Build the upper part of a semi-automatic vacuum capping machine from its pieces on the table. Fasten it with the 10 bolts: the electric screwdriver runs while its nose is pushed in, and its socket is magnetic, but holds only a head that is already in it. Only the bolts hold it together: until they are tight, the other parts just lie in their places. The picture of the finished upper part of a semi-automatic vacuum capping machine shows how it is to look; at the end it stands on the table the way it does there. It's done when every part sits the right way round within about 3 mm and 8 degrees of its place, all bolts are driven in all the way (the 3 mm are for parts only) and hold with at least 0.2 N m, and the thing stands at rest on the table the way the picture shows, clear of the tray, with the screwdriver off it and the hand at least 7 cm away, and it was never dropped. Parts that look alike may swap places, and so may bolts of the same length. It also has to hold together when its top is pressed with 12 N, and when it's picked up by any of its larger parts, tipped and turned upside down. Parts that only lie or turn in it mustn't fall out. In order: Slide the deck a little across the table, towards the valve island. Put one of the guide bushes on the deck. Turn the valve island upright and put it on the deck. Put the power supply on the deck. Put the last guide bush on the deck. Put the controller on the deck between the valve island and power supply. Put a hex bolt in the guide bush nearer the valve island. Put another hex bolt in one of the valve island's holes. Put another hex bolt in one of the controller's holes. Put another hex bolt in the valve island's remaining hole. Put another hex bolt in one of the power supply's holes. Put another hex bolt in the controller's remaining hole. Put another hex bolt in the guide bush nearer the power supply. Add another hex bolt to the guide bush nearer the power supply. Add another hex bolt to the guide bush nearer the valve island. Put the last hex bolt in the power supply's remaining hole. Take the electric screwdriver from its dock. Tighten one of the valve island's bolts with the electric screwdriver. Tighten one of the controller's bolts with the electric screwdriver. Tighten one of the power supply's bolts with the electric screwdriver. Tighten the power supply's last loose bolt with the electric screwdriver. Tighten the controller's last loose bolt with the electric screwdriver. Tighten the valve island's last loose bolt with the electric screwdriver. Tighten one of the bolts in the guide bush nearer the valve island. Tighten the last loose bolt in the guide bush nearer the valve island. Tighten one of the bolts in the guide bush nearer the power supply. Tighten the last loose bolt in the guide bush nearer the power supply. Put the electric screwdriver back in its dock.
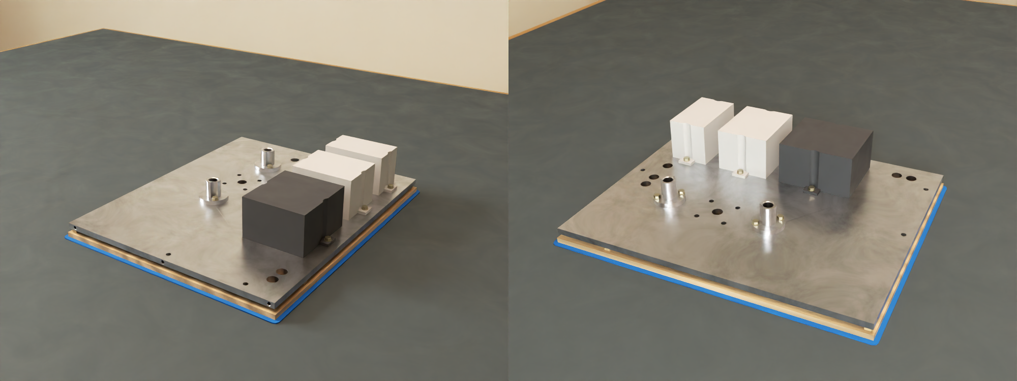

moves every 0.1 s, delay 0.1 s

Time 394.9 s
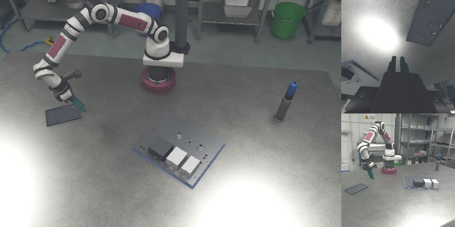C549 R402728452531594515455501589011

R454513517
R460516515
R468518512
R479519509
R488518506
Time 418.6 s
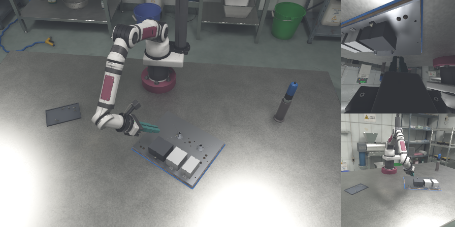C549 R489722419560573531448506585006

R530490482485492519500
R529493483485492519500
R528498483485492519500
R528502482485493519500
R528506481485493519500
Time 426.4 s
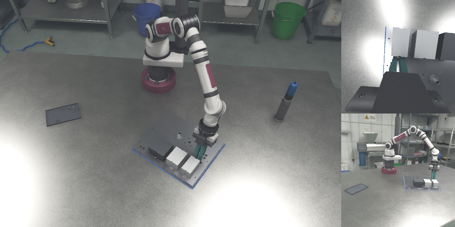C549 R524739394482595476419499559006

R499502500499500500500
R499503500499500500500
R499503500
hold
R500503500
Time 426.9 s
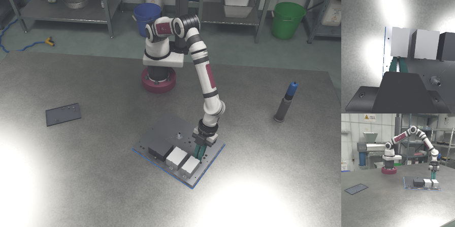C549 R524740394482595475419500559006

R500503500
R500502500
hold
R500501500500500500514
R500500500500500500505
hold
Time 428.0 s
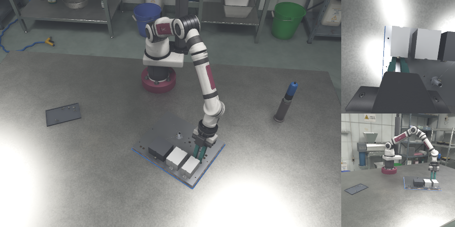C549 R523741394482595475419500559011

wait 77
R500499501
R501495501
R502489502
R502482504
R498478507
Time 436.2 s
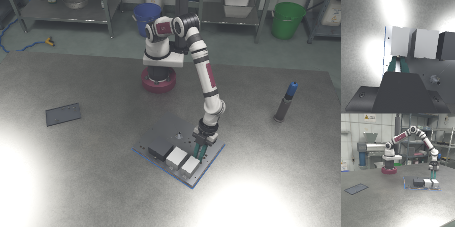C549 R524736395482595475419500559011

R490479511500499500500
R479481514500498500500
R467486517501497500500
R458490520501497500500
R454493521501497501500
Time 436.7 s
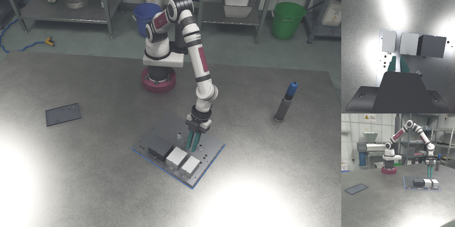C549 R513728402484595474417501556011

R453494522501496501500
R452494522501496501500
R451495522502497501500
R452495521502497500500
R452496522501496500500
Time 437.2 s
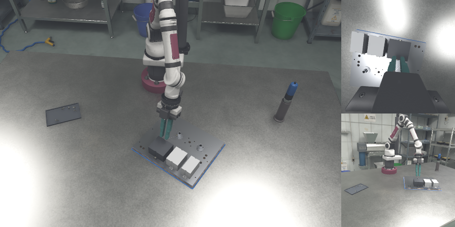C549 R487724414486596474413501550011

R452498523501496501500
R452499523501497501500
R454499523501497501500
R454499523501496501500
R452500522501496502500
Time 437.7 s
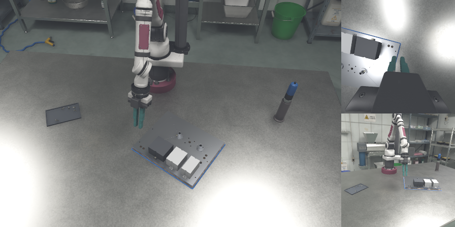C549 R462723426489596473410502543011

R451501522502497502500
R451502523502497501500
R450504523501496501500
R450505523501496501500
R450506524501497501500
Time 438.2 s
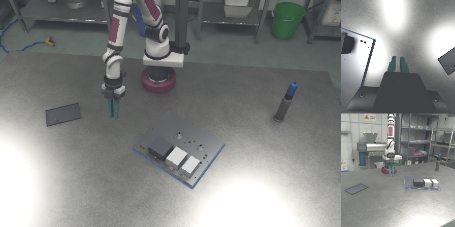C549 R435724437491596474407501536011

R451506523501497502500
R451506523501496502500
R452507523501496501500
R452508523501497501500
R452508523501497502500
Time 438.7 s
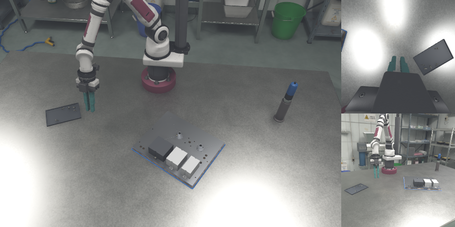C549 R409727449493596474404501529011

R451509522501497502500
R451510522501497501500
R453512522501497501500
R457514520501497502500
R464516516500497502500
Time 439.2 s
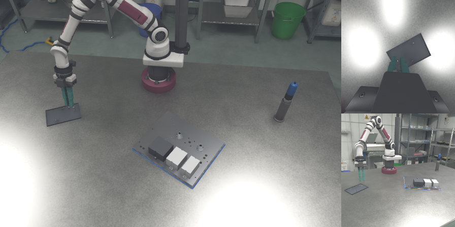C549 R384733460495596474403501523011

R475517511
R485516506
R493513502501500501500
R498508500
hold
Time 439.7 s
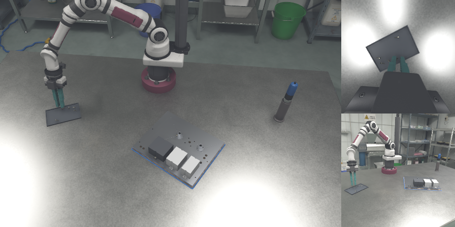C549 R374741464495596474402500520011

hold
hold
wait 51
R500501500
R501503499500499500500
R501504499500498500500
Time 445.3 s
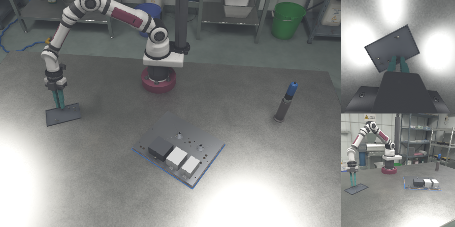C549 R374741464494596474402500520011

R501504499500498500500
R501504499
R501504498500499500500
R501504499
R500504500
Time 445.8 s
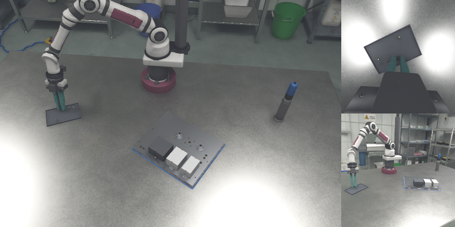C549 R375744463495596474401500517011

R500503500
R500502500
R500502499
R500500500
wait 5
R500500500500500500489
hold
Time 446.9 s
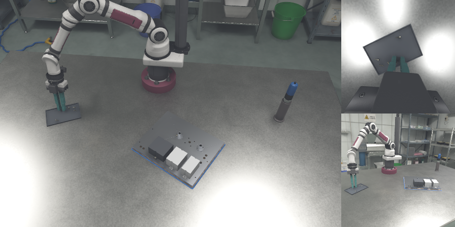C549 R375745463495596474401500517011

hold
R500500499
hold
hold
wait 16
R500496500
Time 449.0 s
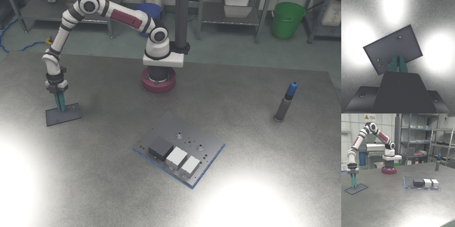C549 R375745463495596474401500517006

R501492500
R503487499500498500500
R506484497500496500500
R513485495500491500500
R521488493500485499500
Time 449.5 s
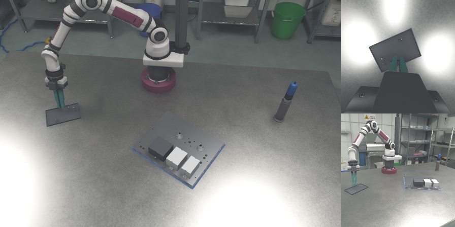C549 R378738462496596474401499510006

R530492490500478499500
R539495488500472499500
R545496486500467499500
R550497483500464499500
R553498483499463499500
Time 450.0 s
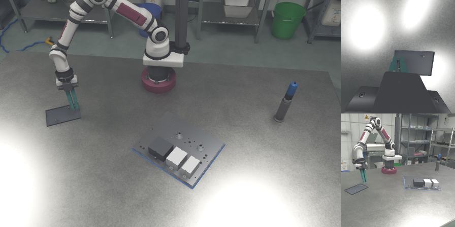C549 R399734454510597477409499457006

R554499483499462499500
R554500484500462499500
R554501484500462498500
R552502484500462498500
R551503485500462499500
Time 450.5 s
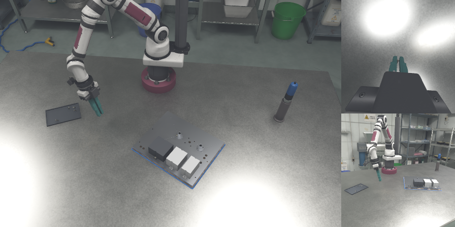C549 R429735445523597490460500408006

R551503486499462499500
R551502486499462498500
R551502486500462498500
R550503486500463499500
R549504486499464499500
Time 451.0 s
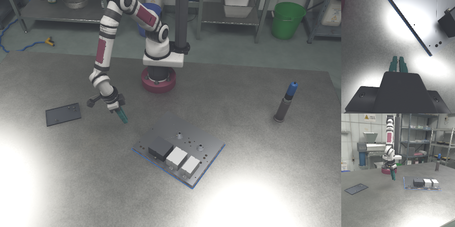C549 R457736438524597509530501405006

R547505485499464498500
R543505485500467498500
R538505487500472499500
R529506490499478499500
R521507493499484499500
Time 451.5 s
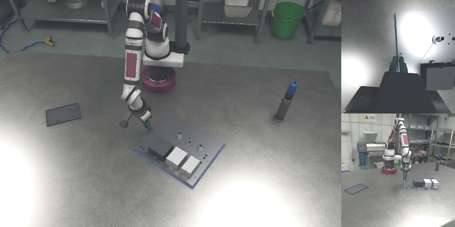C549 R479739431516597521577501436006

R513506495500491500500
R506505497500496500500
R502504498
R500503499499500500514
R500501500500500500513
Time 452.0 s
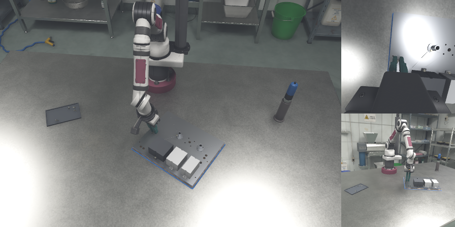C549 R482741430514597522582501443006

R500501500500500500500
hold
hold
hold
hold
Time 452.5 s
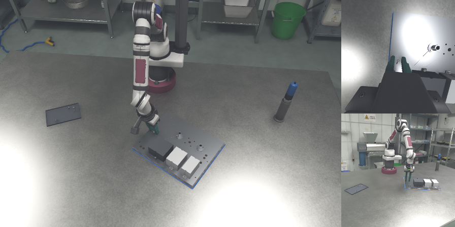C549 R482741430514597522582501443018

hold
hold
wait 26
R500500500
R500497499
R500491499499500500500
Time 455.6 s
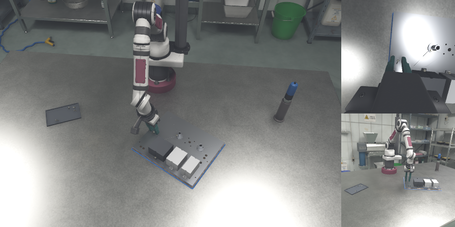C549 R482741429514597522582501443019

R500482498497500502500
R500473497495501504500
R501464494492502507500
R501458490490503510500
R499456485488503513500
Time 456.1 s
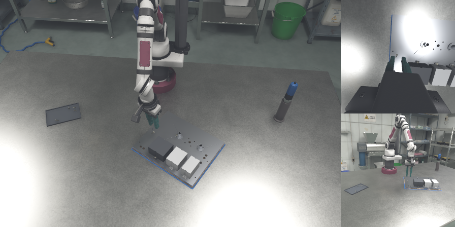C549 R483724426504600509581502441019

R498458480486503515500
R498463475484503515500
R498469472484504516500
R499477471484504517500
R500486472483504516500
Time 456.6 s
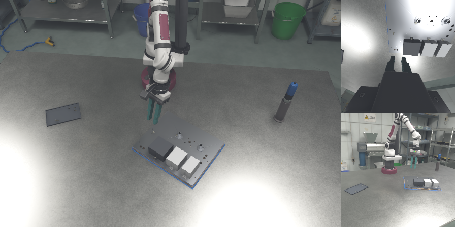C549 R482705413475595480575506434019

R500494474483503516500
R500503480483503516500
R501512489484503515500
R502519498484503514500
R501524508485503514500
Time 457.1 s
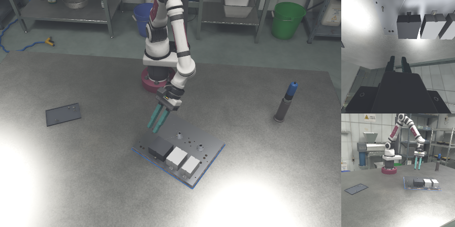C549 R482708405449574457569505428019

R500528517486503513500
R500531525487502511500
R502533529488502510500
R502534532490502509500
R500532532492502508500
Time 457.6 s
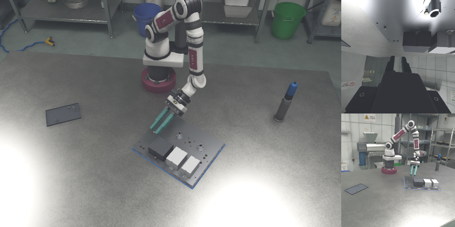C549 R483725419433550444565502424019

R499528529493502506500
R499523522495502504500
R499516514498501503500
R499510507499501501500
R499504503500501500500
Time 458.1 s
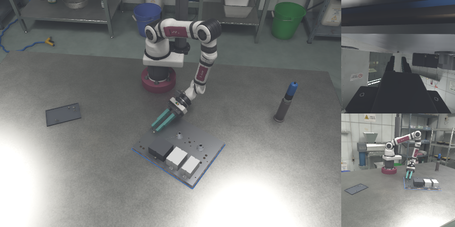C549 R482736429429538441564500423019

hold
hold
hold
hold
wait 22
R499501499
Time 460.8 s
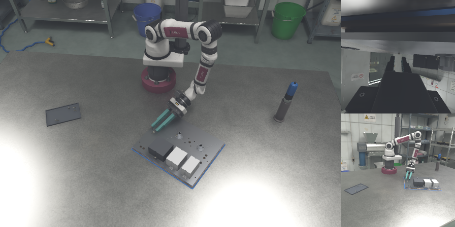C549 R482736429429539442563501423019

R498503497500501500500
R498503497
R497503497500501500500
R497504497
R497504497
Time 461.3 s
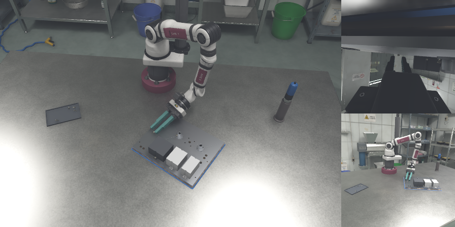C549 R481738428428539443562501422019

R498503498
R500503499
hold
R500502500
R500503500
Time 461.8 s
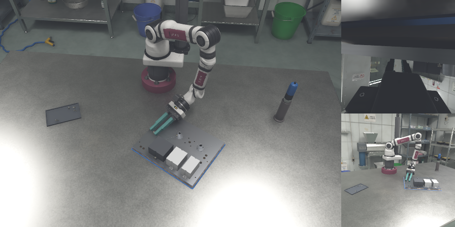C549 R480739427427538443562500422019

R500500500
hold
hold
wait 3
R500500500500500500481
hold
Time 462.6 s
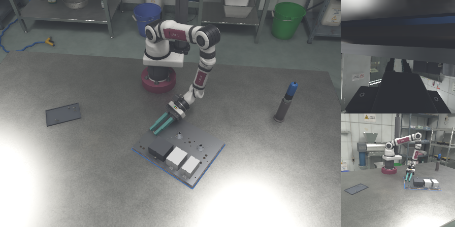C549 R480739427428539443562501422019

hold
hold
hold
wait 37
R500497500
R500492499
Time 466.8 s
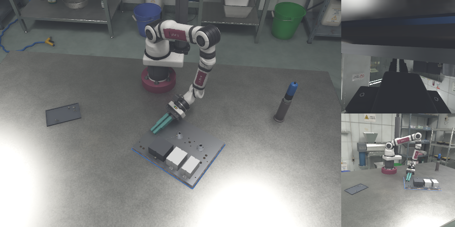C549 R480739427428539443562501422006

R500485496501500500500
R500478492501500499500
R500472486501499497500
R501469480502499496500
R502467474504498495500
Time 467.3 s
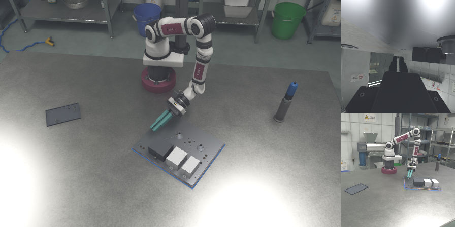C549 R480728422430543443563500422006

R502465470506497493500
R503463470507497491500
R504463471507497489500
R505465472509497488500
R507467473510496487500
